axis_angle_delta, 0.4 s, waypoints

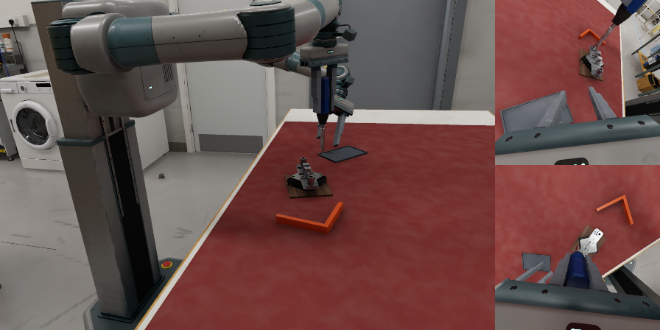R 582 84 232, 0 0 -100, -73 -68 0, 34. L 584 266 79, -10 -74 -67, -78 -36 52, 56. Base. Camera 672 -957 488, -28 88 -38, 96 27 -6

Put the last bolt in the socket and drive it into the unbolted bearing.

right position: -0.3 -7.0 -1.2; rotation: -0.01 0.02 -1.00 21.1; gripper: 2.4
left position: 0.0 1.9 -0.5; rotation: 0.56 0.64 0.53 30.7
base: 0.0 0.0 0.0
